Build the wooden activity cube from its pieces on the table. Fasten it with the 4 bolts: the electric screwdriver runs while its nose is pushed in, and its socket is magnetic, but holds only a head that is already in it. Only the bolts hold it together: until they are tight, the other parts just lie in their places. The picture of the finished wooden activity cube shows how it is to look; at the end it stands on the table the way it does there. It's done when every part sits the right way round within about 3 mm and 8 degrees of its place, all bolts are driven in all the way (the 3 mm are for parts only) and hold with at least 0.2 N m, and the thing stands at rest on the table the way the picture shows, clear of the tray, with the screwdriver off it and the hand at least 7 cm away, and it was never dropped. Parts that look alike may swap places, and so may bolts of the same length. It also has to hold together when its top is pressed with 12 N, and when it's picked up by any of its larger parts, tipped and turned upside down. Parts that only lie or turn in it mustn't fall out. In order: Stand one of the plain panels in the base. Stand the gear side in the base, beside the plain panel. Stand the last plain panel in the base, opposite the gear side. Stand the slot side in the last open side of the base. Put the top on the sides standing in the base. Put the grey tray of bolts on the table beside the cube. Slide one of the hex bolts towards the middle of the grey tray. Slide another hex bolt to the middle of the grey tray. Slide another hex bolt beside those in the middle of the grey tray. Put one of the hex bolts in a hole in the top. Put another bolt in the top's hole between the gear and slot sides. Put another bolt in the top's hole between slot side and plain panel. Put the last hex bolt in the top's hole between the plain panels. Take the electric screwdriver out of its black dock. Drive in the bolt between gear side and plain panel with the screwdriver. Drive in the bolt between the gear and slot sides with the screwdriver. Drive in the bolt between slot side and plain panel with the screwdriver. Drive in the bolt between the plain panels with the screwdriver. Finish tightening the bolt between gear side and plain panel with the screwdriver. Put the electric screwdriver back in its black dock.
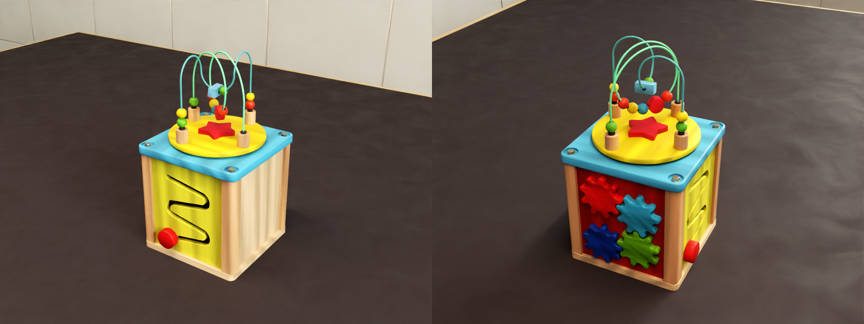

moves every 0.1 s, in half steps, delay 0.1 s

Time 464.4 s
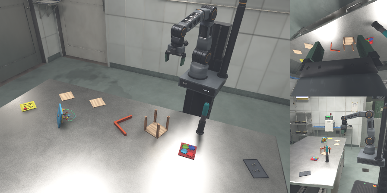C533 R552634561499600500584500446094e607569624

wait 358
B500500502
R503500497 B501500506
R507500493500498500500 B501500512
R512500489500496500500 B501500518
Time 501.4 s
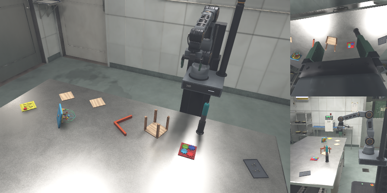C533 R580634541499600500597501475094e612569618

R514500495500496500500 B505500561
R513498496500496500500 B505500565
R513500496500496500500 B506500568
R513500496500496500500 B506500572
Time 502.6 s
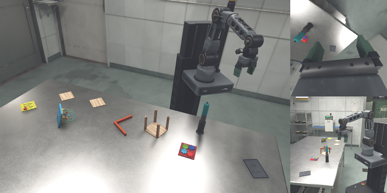C533 R661634533500600499587500550094e628569610

R504500501500498500500 B507501589
B507501589
R501500501 B508501589
B508501589
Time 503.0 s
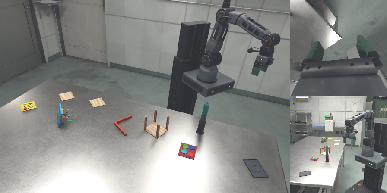C533 R684634542500600499573500569094e635569610

B507501588
R497498500 B507501587
B507501585
R497500497500502500500 B507501583
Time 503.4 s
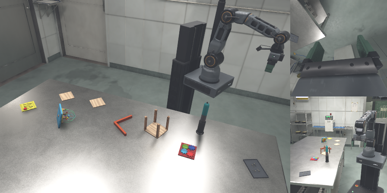C533 R709634561500600499550500586094e642569612

R496500496 B507501581
R496500493500502500500 B506501579
R496500493500502500500 B506501576
R496500493500502500500 B506501573
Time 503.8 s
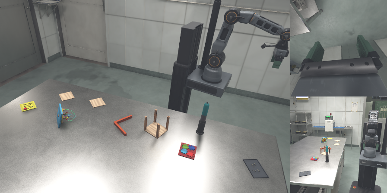C533 R722634577500600499533500594094e647569615

R495500491500502500500 B506501570
R496500490500504500500 B505501566
R495500489500504500500 B505501562
R496500487500504500500 B505501558
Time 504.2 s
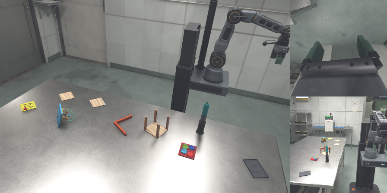C533 R732634596501600500514500599094e651569618

R496500487 B504501554
R496500487500504500500 B504501550
R496500487500504500500 B504501546
R499500484500504500500 B503501541
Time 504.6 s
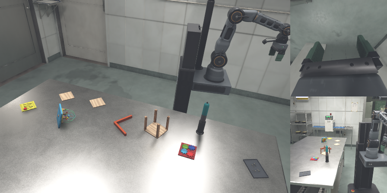C533 R736634606501600500504500600094e654569621

R498500483500504500500 B502501535
R495498483500504500500 B502501530
R498500483500504500500 B502501525
R499500482500506500500 B502501520
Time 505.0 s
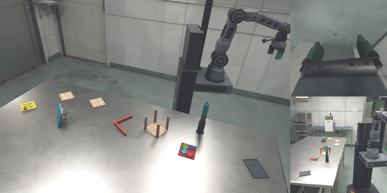C533 R738634613501600500497500600094e655569623

R499500482500506500500 B501501514
R499500482500504500500 B500501509
R496500482500504500500
R498500483500504500500
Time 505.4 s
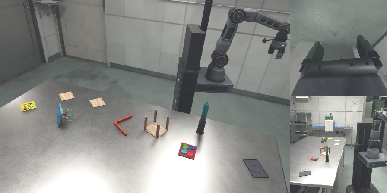C533 R738634612501600500498500600094e656569623

R499500487500504500500
R500500492
R499500496
hold
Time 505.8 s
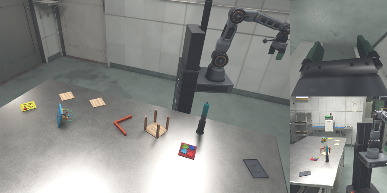C533 R738634610501600500500500600094e656569623

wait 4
B500500500
B499500500
B494500499
R500500497 B485500496
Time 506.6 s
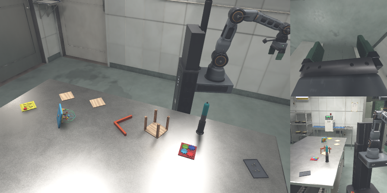C533 R737634609500600500501500600094e655569623

R497498494 B474500496
R496498496 B463500498
B454499499
B447499495
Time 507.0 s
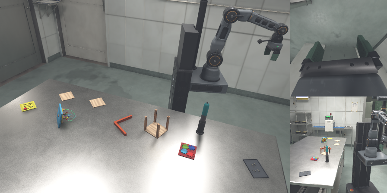C533 R719634606500600500504500600094e640569622

R499500496500502500500 B441499492
R497500489500504500500 B436499488
R496500487 B432499487
R496500490500502500500 B430500484
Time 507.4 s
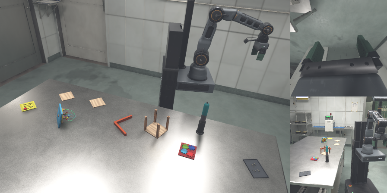C533 R694634602500600500509500600094e614569623

R497500491500502500500 B431500483
R500500494 B433500483
B437500484
B442500484
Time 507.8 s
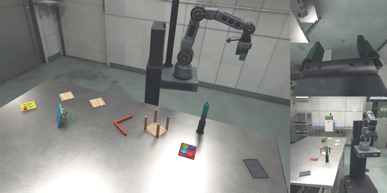C533 R664634599500600500515500599094e585569625

R501500501 B448500486
R503500506 B457499488
R504500507500498500500 B467499491
R507502507 B477499492
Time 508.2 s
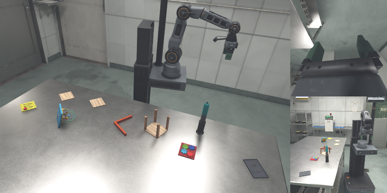C533 R644634599501600500517500599094e567569627

R503502506 B487499494
R503500506500498500500
R505500509
R504500507500498500500
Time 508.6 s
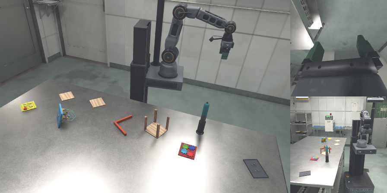C533 R642634600501600500517500599094e563569627

R500500506
R500500503
R501500501
hold
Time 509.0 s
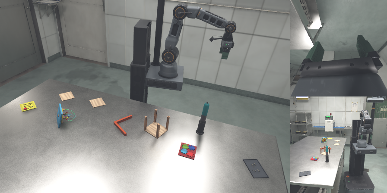C533 R642634601501600500516500599094e563569627

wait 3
B500500500
B497500499
R499500499 B490500497
R497500497 B480500494
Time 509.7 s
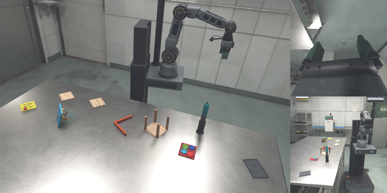C533 R641634601501600500516500599094e562569628

R496498493500502500500 B471500490
R495498489500504500500 B463501487
R495500489500504500500 B456501484
R495500491 B449501484
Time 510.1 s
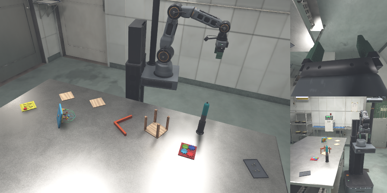C533 R628634600500600500520500598094e547569629

R496498496 B443501484
R499498496500502500500 B438502482
R499500496 B434502481
B430502482
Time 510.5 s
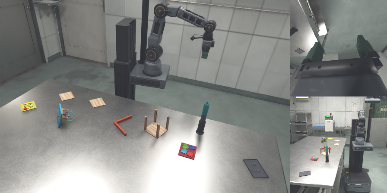C533 R601634599500600500526500597094e522569633

B428502483
B427502483
B428502484
R500500503 B430502484
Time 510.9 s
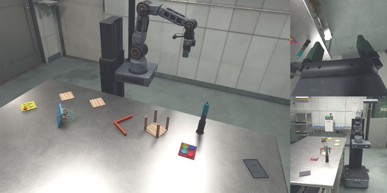C533 R570634601500600500531500595094e492569640

B432502485
R501500501 B436501486
R503500503500498500500 B441501488
R506500503 B447501488
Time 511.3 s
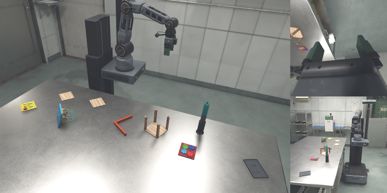C533 R537634606501600500535500594094e465569648

R503500503 B454501489
R504500504 B461501492
R506500506500498500500 B469501494
R506500506 B478500496
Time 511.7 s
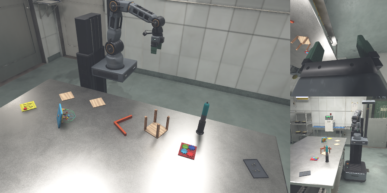C533 R522634610501600500537500593094e449569653

R506502506500498500500 B487500499
R506502506500498500500 B493500499
B487500499
R501500501 B474500499
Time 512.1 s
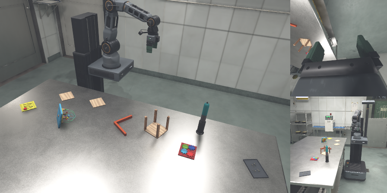C533 R517634613500600500536500593094e444569655

B462500500
B461500500
R501500501 B469500500
hold
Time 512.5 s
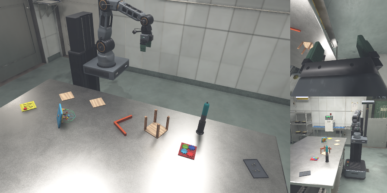C533 R503634618501600500536500593094e430569660

hold
hold
hold
R497498500
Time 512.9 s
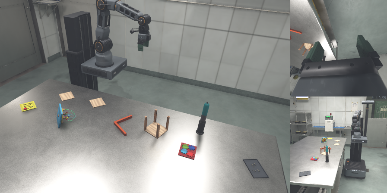C533 R502634619501600500536500593094e429569661

hold
hold
hold
hold
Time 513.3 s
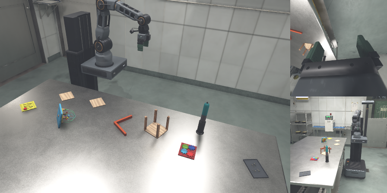C533 R502634619501600500536500593094e429569661

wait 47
R497500500
R482508495500504500500
R459520489500508500500
R434532483500512500500
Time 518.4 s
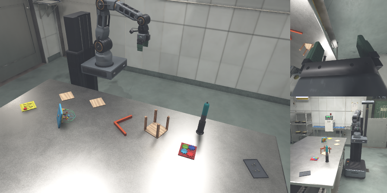C533 R499635618501600500538500592094e427569662

R417542480500514500500
R406548480500516500500
R403550480500514500500
R403548477499514501500
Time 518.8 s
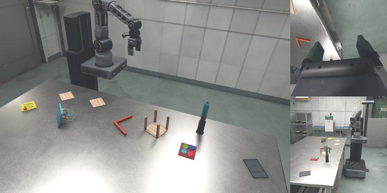C533 R481644614501600500548499588094e419568667

R404544475499512501500
R404542475499512501500
R404544475499510501500
R404546475500510503500
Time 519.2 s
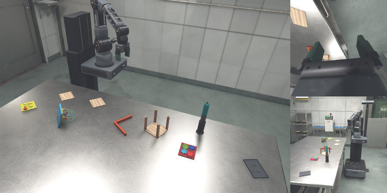C533 R461654609501600500555500583094e416569673

R401548475500510503500
R401548475499510501500
R401550475499510501500
R403548477499510501500
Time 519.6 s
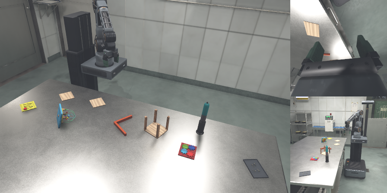C533 R440664604501600499561500579094e420569672

R401548478500510503500
R403546477500510503500
R403544474500510503500
R403544474499510501500
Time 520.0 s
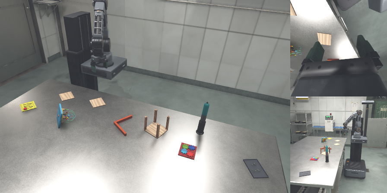C533 R420674600501600500567500574094e421568662

R403546477499510501500
R403546477500510503500
R404548475500510503500
R403548474499510501500
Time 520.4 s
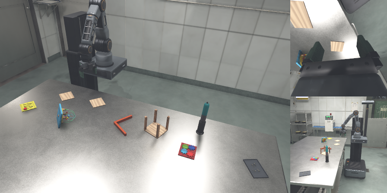C533 R399684595500600500572500569094e415571647

R403548474499512501500
R403550474500512503500
R403550474500514503500
R403546474500514500500
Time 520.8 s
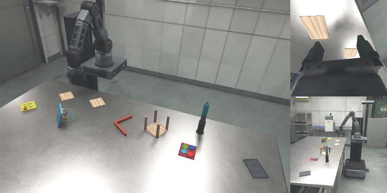C533 R379694590500600500578500563094e403578633

R409542474500516500500
R428534480500512503500
R451526483500508503500
R473514490499504501500
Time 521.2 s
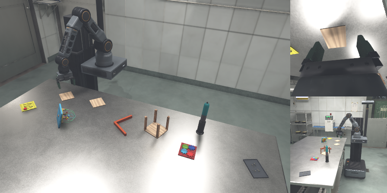C533 R361703586500600500584500554094e392585626

hold
hold
hold
hold
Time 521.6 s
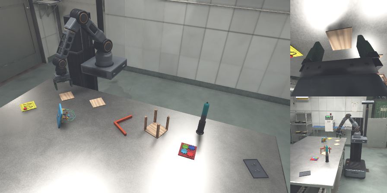C533 R360703585500600499584501554094e391586626

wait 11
R501502499
R504518493
R509534486500502500500
R513546482
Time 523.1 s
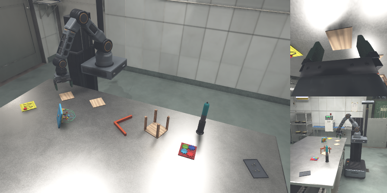C533 R361706584500600499584501554094e390588623

R516548482
R512540486
R506530492
R501522496
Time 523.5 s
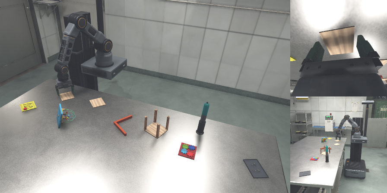C533 R363715581500600500585500553094e389594618

R501520499
R500512500
R500504500
hold
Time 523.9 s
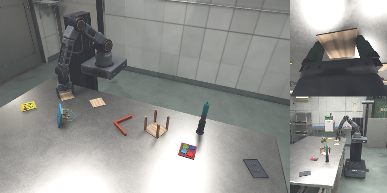C533 R363718580500600500585500553094e388595616

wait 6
R500502500500500500460
R500502500500500500460
R500502500499500501460
hold
R499502499500500500460
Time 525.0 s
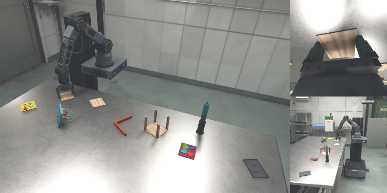C533 R364718581500600499585501553087e388595616

R499502499500500500490
R499502499499500501490
R500502500500500500490
hold
hold
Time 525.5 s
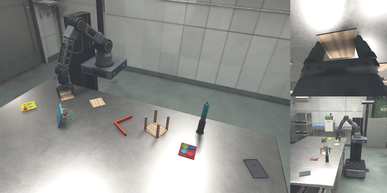C533 R363718580500600500585500553087e388595616

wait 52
R500496500
R500478500
R499456499
R499440499
R504432496500498500500
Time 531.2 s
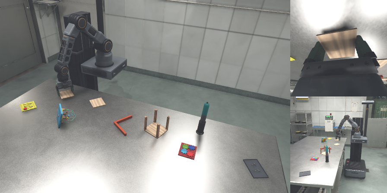C533 R363710580500600499585500553087e391590620

R514426483500492500500
R523422467500486500500
R535430450500484500500
R544440436500484500500
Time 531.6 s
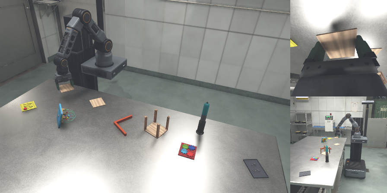C533 R368694574500600499580501560087e398584625

R550452427500482500500
R550460425500482500500
R550470427500482500500
R545476434500482500500
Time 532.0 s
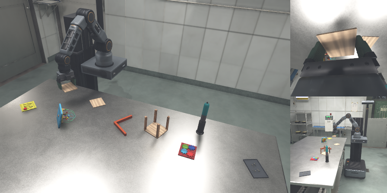C533 R380685557499600500571501571087e404584621

R534484451499484499500
R522490468499488499500
R510496485
R503498494500498500500
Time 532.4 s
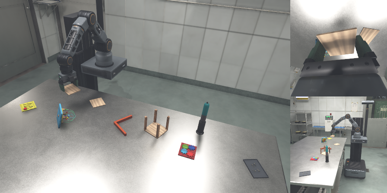C533 R384683551500600499565501576086e406586618

hold
hold
hold
B503500500
B512500500
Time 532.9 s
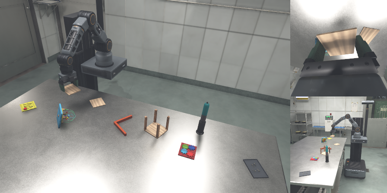C533 R384683551500600499565501576086e406586618

B524500501
R504500499 B536500502
R504500499 B546500502
R504500499 B555500502
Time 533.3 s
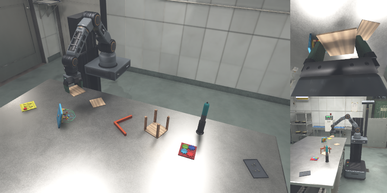C533 R400683544500600499565501576086e419586613

B561500502
R503500500 B565500503
B567500503
B567500503
